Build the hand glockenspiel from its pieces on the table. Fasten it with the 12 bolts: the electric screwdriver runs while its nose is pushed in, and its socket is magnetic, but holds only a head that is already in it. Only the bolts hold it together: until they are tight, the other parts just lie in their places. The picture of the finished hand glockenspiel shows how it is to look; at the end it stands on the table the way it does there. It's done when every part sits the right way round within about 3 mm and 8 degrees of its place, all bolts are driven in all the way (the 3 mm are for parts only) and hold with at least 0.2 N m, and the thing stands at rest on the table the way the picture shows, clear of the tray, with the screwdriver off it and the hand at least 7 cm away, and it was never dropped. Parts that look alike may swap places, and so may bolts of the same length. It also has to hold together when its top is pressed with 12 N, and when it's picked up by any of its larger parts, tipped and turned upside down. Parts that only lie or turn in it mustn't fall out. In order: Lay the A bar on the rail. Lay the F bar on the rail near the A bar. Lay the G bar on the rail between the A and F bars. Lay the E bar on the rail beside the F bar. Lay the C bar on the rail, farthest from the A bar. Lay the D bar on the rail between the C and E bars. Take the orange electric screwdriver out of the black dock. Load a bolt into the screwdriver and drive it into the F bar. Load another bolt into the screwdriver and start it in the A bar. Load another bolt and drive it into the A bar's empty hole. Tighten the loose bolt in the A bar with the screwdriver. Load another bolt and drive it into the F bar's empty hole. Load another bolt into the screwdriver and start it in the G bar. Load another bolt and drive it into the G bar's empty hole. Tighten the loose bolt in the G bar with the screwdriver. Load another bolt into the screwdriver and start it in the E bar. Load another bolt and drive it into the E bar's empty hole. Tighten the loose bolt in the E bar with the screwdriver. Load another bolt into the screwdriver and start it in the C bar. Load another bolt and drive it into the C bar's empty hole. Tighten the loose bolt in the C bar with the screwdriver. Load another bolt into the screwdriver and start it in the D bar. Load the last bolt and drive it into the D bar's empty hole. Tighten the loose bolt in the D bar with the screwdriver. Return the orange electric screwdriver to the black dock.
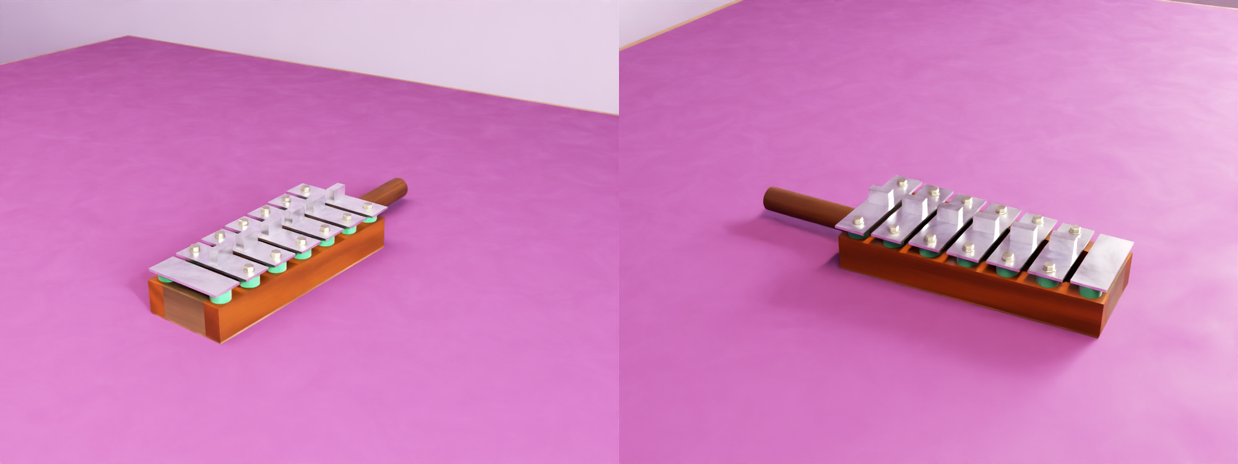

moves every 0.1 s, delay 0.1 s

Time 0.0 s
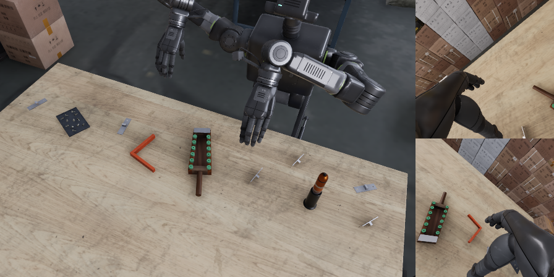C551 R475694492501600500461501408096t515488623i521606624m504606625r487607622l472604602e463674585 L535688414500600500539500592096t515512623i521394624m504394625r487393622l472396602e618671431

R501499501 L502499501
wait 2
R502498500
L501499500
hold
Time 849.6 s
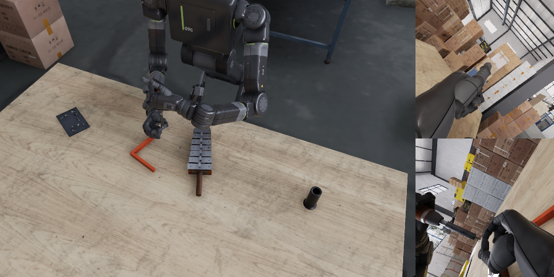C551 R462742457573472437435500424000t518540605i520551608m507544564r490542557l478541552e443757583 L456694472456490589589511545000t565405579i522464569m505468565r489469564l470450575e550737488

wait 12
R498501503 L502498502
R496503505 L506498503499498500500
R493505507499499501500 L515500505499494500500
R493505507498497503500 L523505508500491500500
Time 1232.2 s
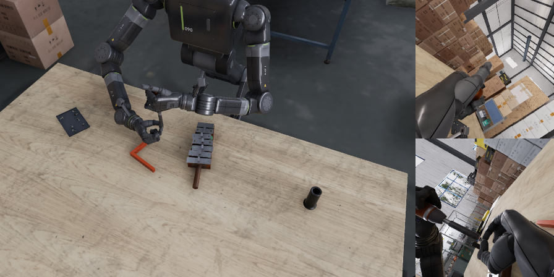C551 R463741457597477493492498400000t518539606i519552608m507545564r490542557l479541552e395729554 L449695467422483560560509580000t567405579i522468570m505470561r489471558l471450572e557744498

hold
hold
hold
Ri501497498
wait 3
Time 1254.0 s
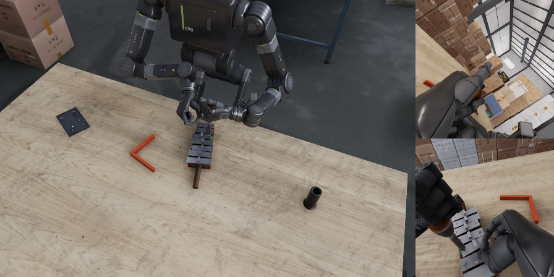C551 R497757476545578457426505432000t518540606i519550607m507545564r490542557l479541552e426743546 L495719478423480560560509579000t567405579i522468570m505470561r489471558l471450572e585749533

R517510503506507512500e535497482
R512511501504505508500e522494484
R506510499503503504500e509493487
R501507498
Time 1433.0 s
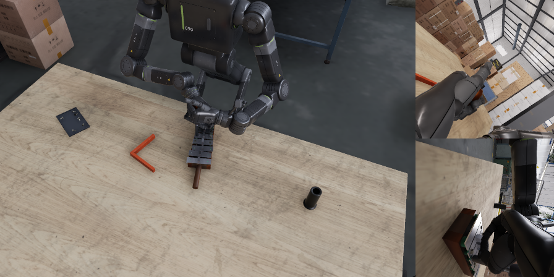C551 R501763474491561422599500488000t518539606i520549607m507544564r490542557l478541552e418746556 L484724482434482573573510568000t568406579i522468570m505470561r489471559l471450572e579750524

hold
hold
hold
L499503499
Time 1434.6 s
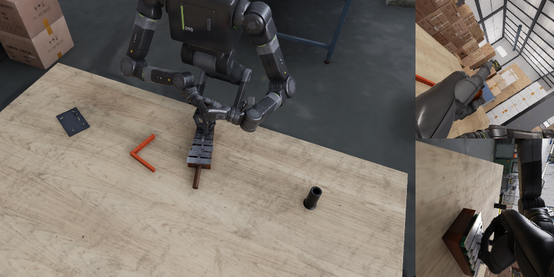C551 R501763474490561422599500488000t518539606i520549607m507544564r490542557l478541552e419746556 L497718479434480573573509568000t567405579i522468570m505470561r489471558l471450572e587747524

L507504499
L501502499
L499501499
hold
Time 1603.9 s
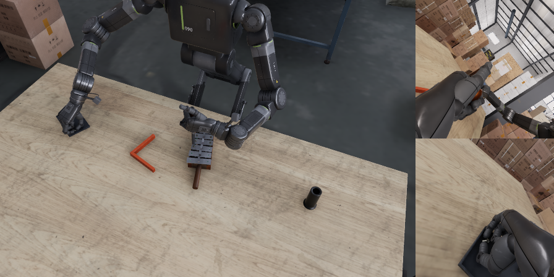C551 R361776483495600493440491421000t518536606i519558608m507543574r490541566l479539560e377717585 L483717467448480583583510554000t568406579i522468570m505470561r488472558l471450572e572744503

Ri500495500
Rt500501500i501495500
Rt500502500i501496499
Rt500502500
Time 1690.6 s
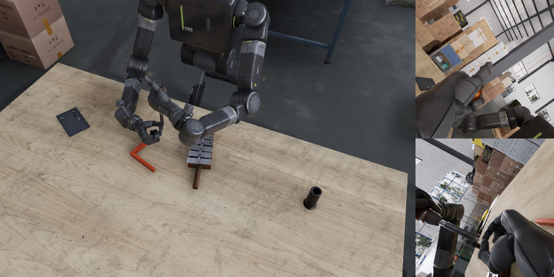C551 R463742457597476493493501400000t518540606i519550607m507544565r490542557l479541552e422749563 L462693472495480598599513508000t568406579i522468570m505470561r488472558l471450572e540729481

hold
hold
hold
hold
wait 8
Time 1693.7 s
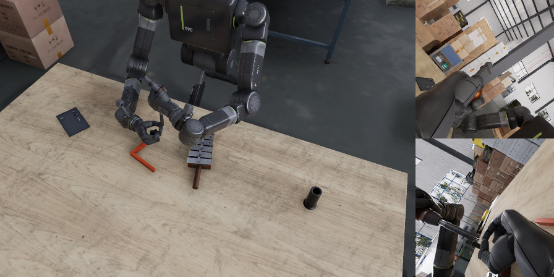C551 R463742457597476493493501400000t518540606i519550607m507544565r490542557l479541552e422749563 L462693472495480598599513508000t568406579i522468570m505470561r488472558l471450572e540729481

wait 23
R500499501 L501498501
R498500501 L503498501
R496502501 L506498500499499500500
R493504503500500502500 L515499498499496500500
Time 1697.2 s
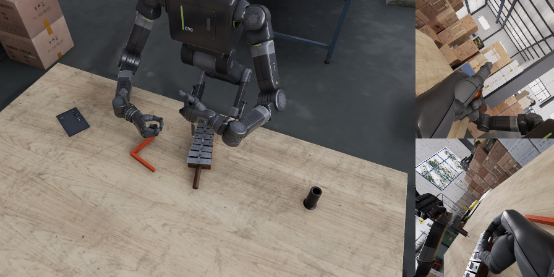C551 R463747469599511497497498400000t518540606i519550607m507544565r490542557l479541552e407745573 L490706467460480589590511543000t568406579i522468570m505470561r488472558l471450572e575740498

R510500522499497520500 L524528497499490499500e523504521
R511500521499497520500e471480505 L514521499499494499500
R512500521499498520500 L507516499
R515501517500498520500 L502509500
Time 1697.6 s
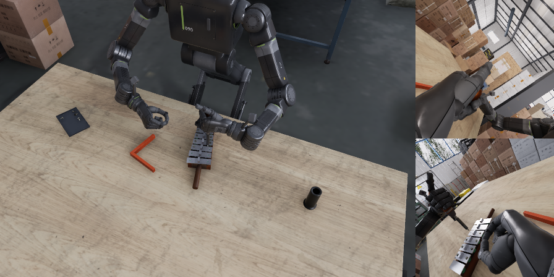C551 R468749477592538500501496400000t518540606i519550607m507544565r490542557l479541552e396738576 L498717465448481583584509554000t568406579i522468569m505470561r488472558l471450572e581741505

R518503511500497520500 L501505500500500500500
R522505506499497520500
R525505504499497520500
R526505503499498521500
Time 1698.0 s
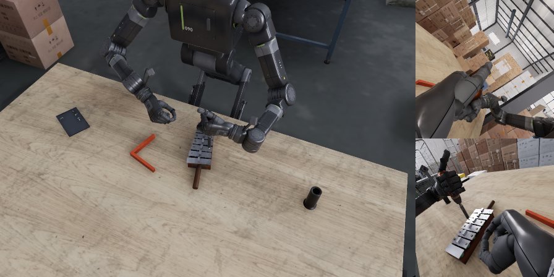C551 R476752482576565503506497400000t518540606i519550607m507544565r490542557l479541552e396736570 L499719465448480583583509554000t568406579i522468569m505470561r488472558l471450572e581742505

R526505502499498521500
R527504502499498521500
R527504503499498521500
R527504503499498521500
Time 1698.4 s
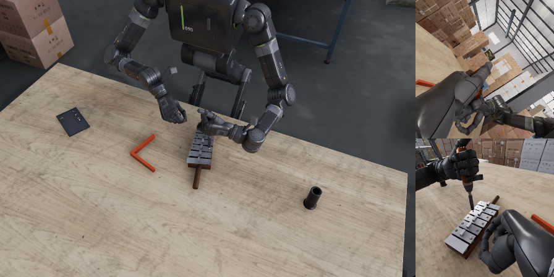C551 R485755482557582504510498400000t518540606i519550607m507544565r490542557l479541552e404739559 L499719465448480583584509554000t568406579i522468569m505470561r488472558l471450572e581742505

R527505502499498520500
R526506499499498517500
R526507495499498515500 L499499501
R523509490499498511500
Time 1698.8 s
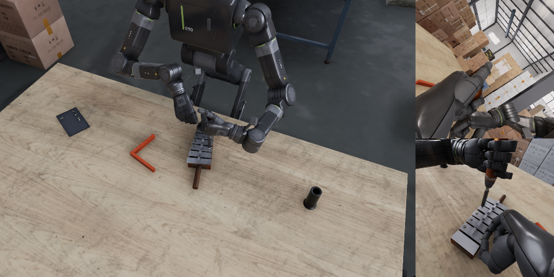C551 R495758482534594504513500401000t518540606i519550607m507544565r490542557l479541552e416739547 L499719465448480583584509554000t568406579i522468569m505470561r488472558l471450572e581742505

R518509486499499506500
R511508489
R506505493
R501502498500500500500
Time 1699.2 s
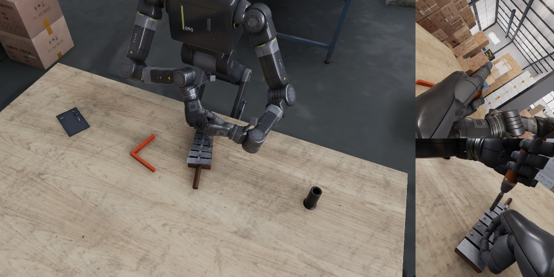C551 R502762477526596504514500401000t518540606i519550607m507544565r490542557l479541552e422739542 L499719465448480583584509554000t568406579i522468569m505470561r488472558l471450572e581742505

R500500500
hold
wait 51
L500498500
hold
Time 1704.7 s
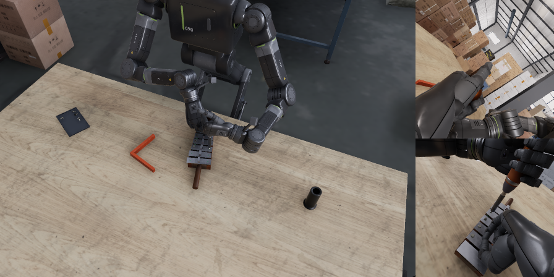C551 R502763477526596504514500401000t518540606i519550607m507544565r490542557l479541552e422739542 L499719465448480583584509554000t568406579i522468569m505470561r488472558l471450572e581742505

L500498500
L500500500
hold
L499500501
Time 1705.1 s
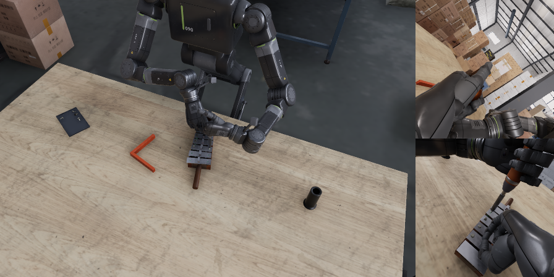C551 R502763477526596504514500401000t518540606i519550607m507544565r490542557l479541552e422739542 L499719464448480583584509554000t568406579i522468569m505470561r488472558l471450572e581741505

L498500501
hold
hold
L501498501
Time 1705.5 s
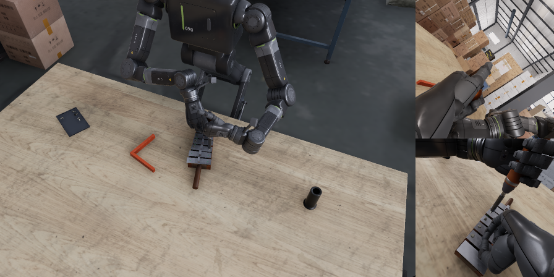C551 R502763477526596504514500401000t518540606i519550607m507544565r490542557l479541552e422739542 L499720464448481583584509554000t568406579i522468569m505470561r488472558l471450572e581742505

L501498502
L500498503
hold
L498498502
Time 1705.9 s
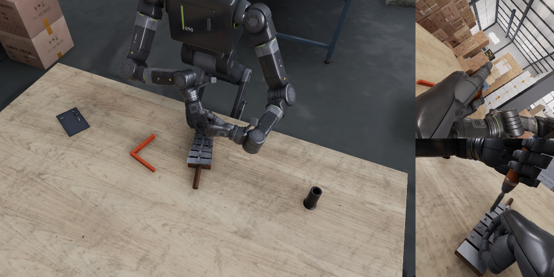C551 R502763477526596504514500401000t518540606i519550607m507544565r490542557l479541552e422739542 L499720465448481583584509554000t568406579i522468569m505470561r488472558l471450572e581742505

L497499501
L497499501
hold
L499499500
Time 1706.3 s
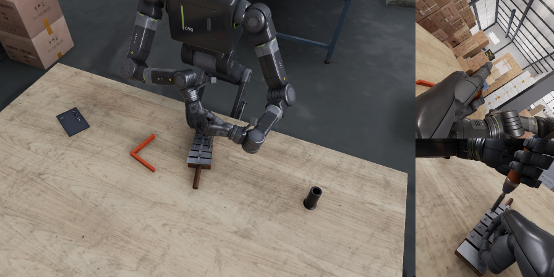C551 R502763477526596504514500401000t518540606i519550607m507544565r490542557l479541552e422739542 L498720465448481583584509554000t568406579i522468569m505470561r488472558l471450572e581742505

L500499500
L500499501
hold
hold
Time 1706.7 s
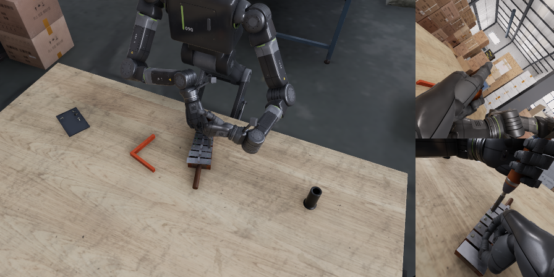C551 R502763477526596504514500401000t518540606i519550607m507544565r490542557l479541552e422739542 L498720464448481583584509554000t568406579i522468569m505470561r488472558l471450572e581742505

L500500501
hold
hold
hold
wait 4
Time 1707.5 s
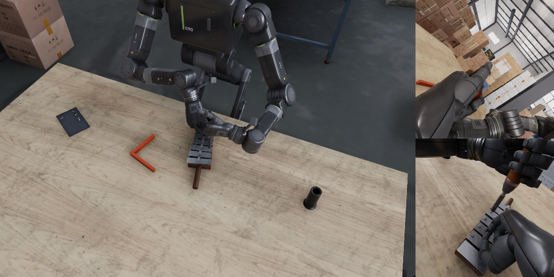C551 R502762477526596504514500401000t518540606i519550607m507544565r490542557l479541552e422739542 L499720465448481583584510554000t568406579i522468569m505470561r488472558l471450572e581742505

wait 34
L500498500
L501497500
L501497500
hold
L500499502
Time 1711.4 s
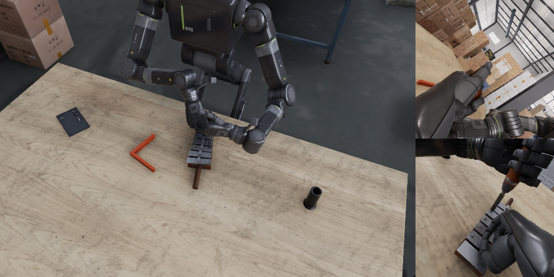C551 R502763477526596504514500401000t518540606i519550607m507544565r490542557l479541552e422739542 L499719464448481583584509554000t568406579i522468569m505470561r488472558l471450572e581742505

L501499502
L500499503
L498499503
L497500502
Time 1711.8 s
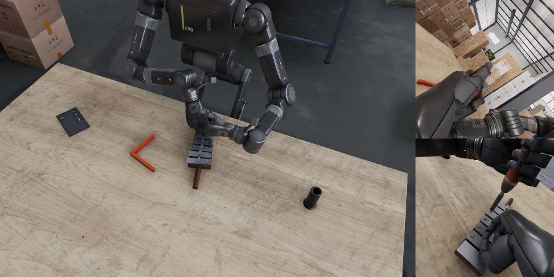C551 R502762477526596504514500401000t518540606i519550607m507544565r490542557l479541552e422739542 L499719465448481583584509554000t568406579i522468569m505470561r488472558l471450572e581742505

L497500500
L498500499
L499499498
L501498499
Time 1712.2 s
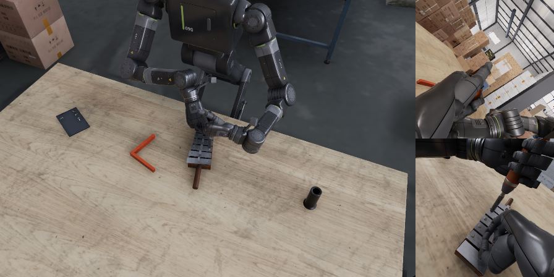C551 R502763477526596504514500401000t518540606i519550607m507544565r490542557l479541552e422739542 L499720464448481583584509554000t568406579i522468569m505470561r488472558l471450572e581742505

L502498500
L501498502
L500498503
L499499502
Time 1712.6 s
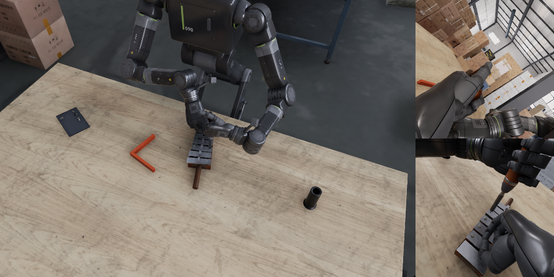C551 R502763477526596504514500401000t518540606i519550607m507544565r490542557l479541552e422739542 L499720464448480583584509554000t568406579i522468569m505470561r488472558l471450572e581742505

hold
L498500501
hold
L499499501
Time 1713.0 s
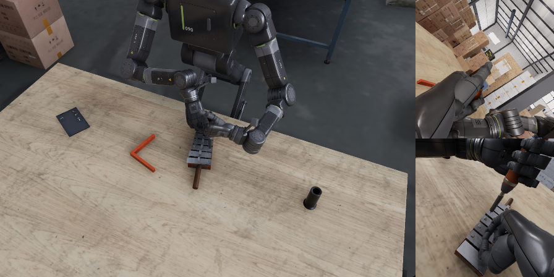C551 R502763477526596504514500401000t518540606i519550607m507544565r490542557l479541552e422739542 L499720464448480583584509554000t568406579i522468569m505470561r488472558l471450572e581742505

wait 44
L498498502
hold
L499498502
hold
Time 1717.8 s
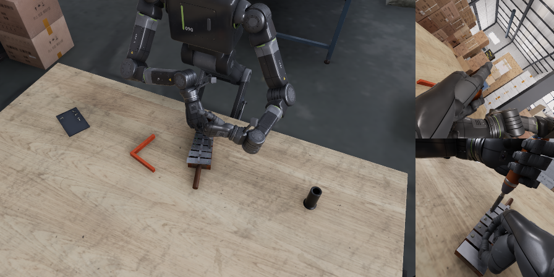C551 R502763477526596504514500401000t518540606i519550607m507544565r490542557l479541552e422739542 L499720465448481583584509554000t568406579i522468569m505470561r488472558l471450572e581742505

hold
L500499501
hold
L500500501
L500500501
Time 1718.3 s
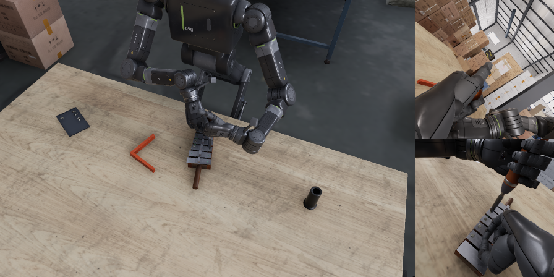C551 R502763477526596504514500401000t518540606i519550607m507544565r490542557l479541552e422739542 L499720465448480583584509554000t568406579i522468569m505470561r488472558l471450572e581742505

L499501501
L499501501
hold
L500500501
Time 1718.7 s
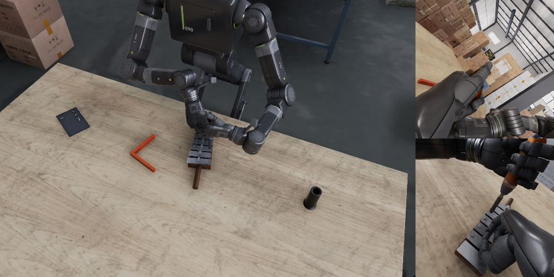C551 R502763477526596504514500401000t518540606i519550607m507544565r490542557l479541552e422739542 L499721465448480583584509554000t568406579i522468569m505470561r488472558l471450572e581742505

L501499502
L501499503
L500499503
L499499502
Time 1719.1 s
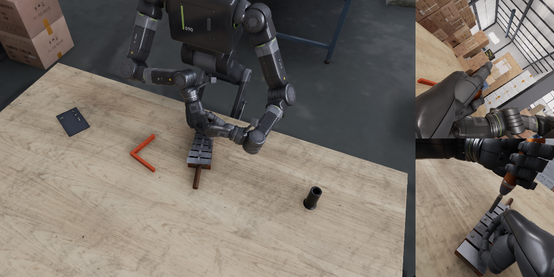C551 R502763477526596504514500401000t518540606i519550607m507544565r490542557l479541552e422739542 L500721465448481583584510554000t568406579i522468569m505470561r488472558l471450572e581742506

L498499501
L497499500
L498499500
L499499500
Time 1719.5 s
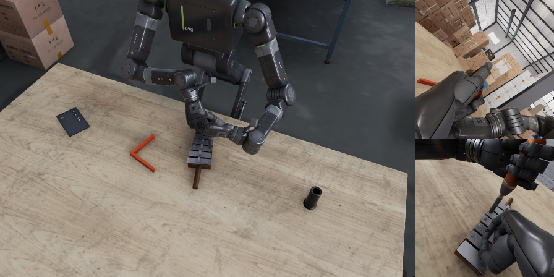C551 R502763477526596504514500401000t518540606i519550607m507544565r490542557l479541552e422739542 L499721465448481583584509554000t568406579i522468569m505470561r488472558l471450572e581742506

L500499500
L500499499
L500499500
hold
hold
L499499501
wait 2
L499499501
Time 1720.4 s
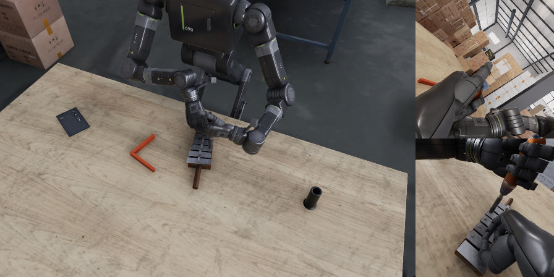C551 R502763477526596504514500401000t518540606i519550607m507544565r490542557l479541552e422739542 L499721465448481583584509554000t568406579i522468569m505470561r488472558l471450572e581742506

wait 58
L499500501
R499501501 L499501501
R499502500 L499503502
R499503500 L499506501
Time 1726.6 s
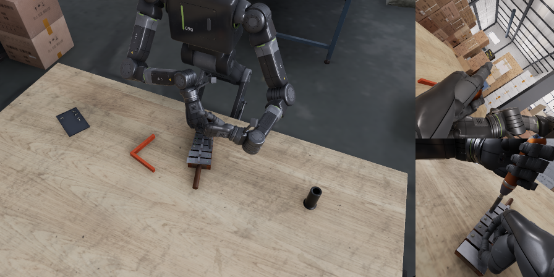C551 R502763477526596504514500401000t518540606i519550607m507544565r490542557l479541552e422739542 L499721465448481583584510554000t568406579i522468569m505470561r488472558l471450572e581742506

R500502500 L499507501
R499503501 L499506501
R499503500
R499503500
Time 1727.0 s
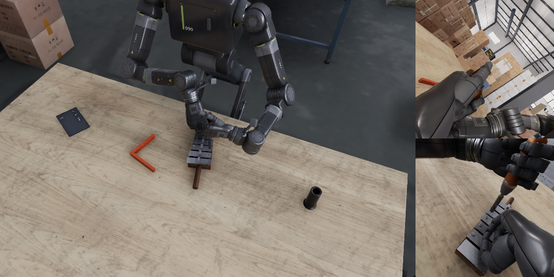C551 R502764477526596504514500401000t518540606i519550607m507544565r490542557l479541552e422739543 L499722466448482584584510554000t568406579i522468569m505470561r489472558l471450572e581742506

R499502500
L500504499
hold
L499505499
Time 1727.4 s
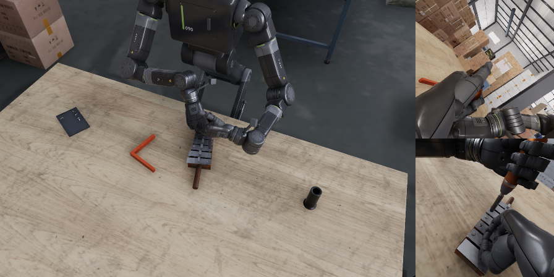C551 R502764477526596503514500401000t518539605i519550607m507544565r490542557l479541552e422739543 L499723465448482584584510554000t568406579i522468569m505470561r489472558l471450572e581742506

L499505500
hold
hold
hold
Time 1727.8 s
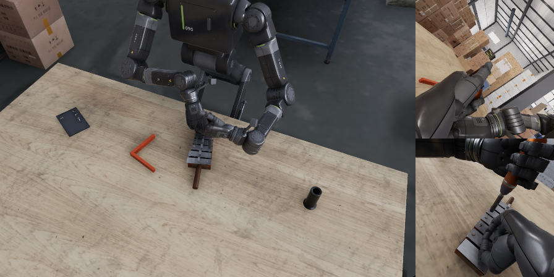C551 R502764477526596503514500401000t518539605i519550607m507544565r490542557l479541552e422739543 L499723466448482584584510554000t568406579i522468569m505470561r489472558l471450572e581742506

L499504499
hold
L499504499
L499504500
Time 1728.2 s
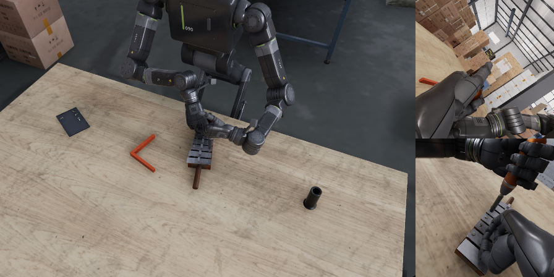C551 R502764477526596503514500401000t518539605i519550607m507544565r490542557l479541552e422739543 L499723465448482584584510554000t568406579i522468569m505470561r489472558l471450572e580742506

L499505500
hold
hold
hold
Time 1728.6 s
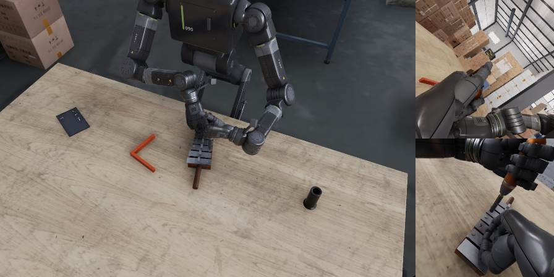C551 R502764477526596503514500401000t518539605i519550607m507544565r490542557l479541552e422739543 L499723466448482584584510554000t568406579i522468569m505470561r489472558l471450572e580742506

L500504499
hold
hold
hold
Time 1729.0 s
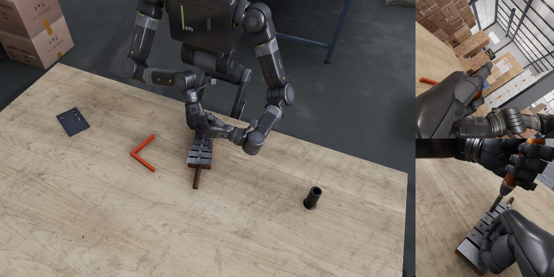C551 R502764477526596503514500401000t518539605i519550607m507544565r490542557l479541552e422739543 L499723465448482584584510554000t568406579i522468569m505470561r489472558l471450572e580743506

hold
hold
hold
hold
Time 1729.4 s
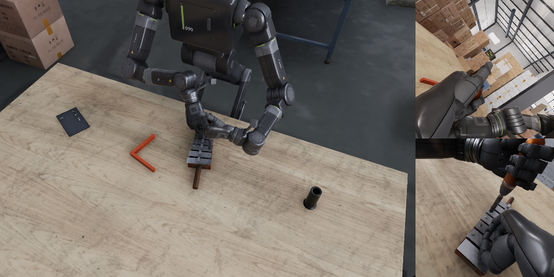C551 R502764477526596503514500401000t518539605i519550607m507544565r490542557l479541552e422739543 L499723465448482583583510554000t568406579i522467570m505470561r489472558l471450572e581743506

hold
hold
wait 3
L499503500
R499502500 L499501500
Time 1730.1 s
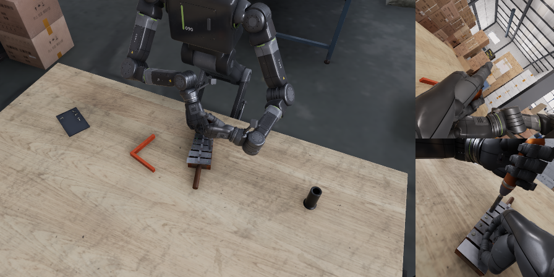C551 R502764477526596503514500401000t518539605i519550607m507544565r490542557l479541552e422739543 L499723465448482584584510554000t568406579i522467570m505470561r489472558l471450572e580743506

R499503500 L499498499
L499494500
L498490500
L497486500
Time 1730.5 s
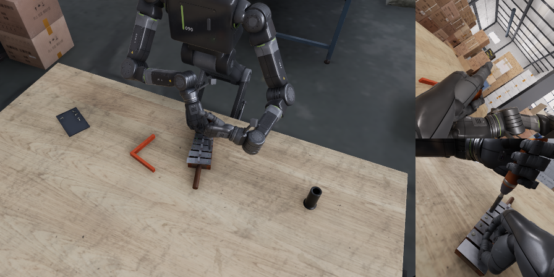C551 R502765477526596503514500401000t518539605i519550607m507544565r490542557l479541552e422740543 L499722465448481583584509554000t568406579i522468570m505470561r488472558l471450572e581742506

L494483501
L488489503
L481493503
L473497504
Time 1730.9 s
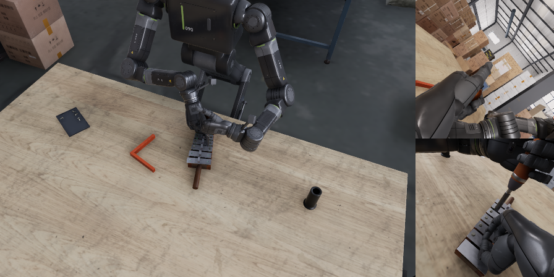C551 R502765477526596503514500401000t518539605i519550607m507544565r490542557l479541552e422739543 L495717466448481583584509554000t568406579i522468570m505470561r488472558l471450572e579742504

L470498505
Rt500504499 L473501504
L480503502e490501496
L488505500
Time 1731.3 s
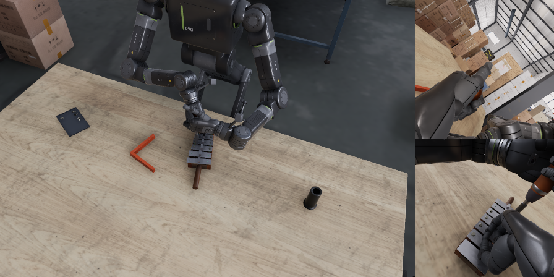C551 R502765477526596503514500401000t518539605i519550607m507544565r490542557l479541552e422739543 L484718467449480583584510554000t568406579i522468570m505470561r488472558l471450572e573744503

L495504500
L498501501
hold
hold
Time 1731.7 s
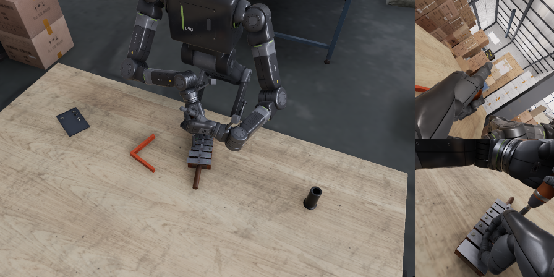C551 R502765477526596503514500401000t518539605i519550607m507544565r490542557l479541552e422739543 L483719467448481583584509554000t568406579i522468570m505470561r488472558l471450572e572744503

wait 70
L499500500
L499502500
L499503500
L500503501
